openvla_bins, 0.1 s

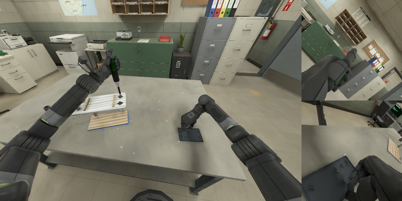R 245 194 680, 2 78 62, -93 25 -29, 3, tips 18 34 107, 18 60 108, 7 43 74, -10 40 66, -21 39 60. L -156 -222 561, 90 -35 27, 44 67 -59, 0, tips 65 -95 80, 21 -43 79, 5 -41 79, -11 -37 77, -29 -45 77. Base. Head 7 38. Camera 1377, -1 -76 -65

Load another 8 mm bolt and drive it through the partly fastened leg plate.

128 128 128 128 128 128 7 128 128 128 128 128 128 128 128 128 128 128 128 128 128 128 127 129 129 128 128 128 1 128 128 128 128 128 128 128 128 128 128 128 128 128 128 128 128 128 128 128 128
